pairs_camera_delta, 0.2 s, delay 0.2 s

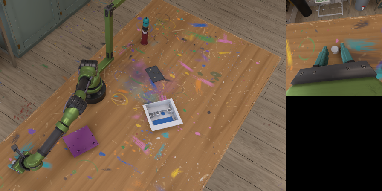R -629 326 1723, -68 14 72, 44 -71 55, 41. Camera 1657, 6 -58 -81

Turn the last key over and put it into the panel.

position x=+0 y=+6 z=+13 rotation rx=+0.8 ry=-6.3 rz=-8.8
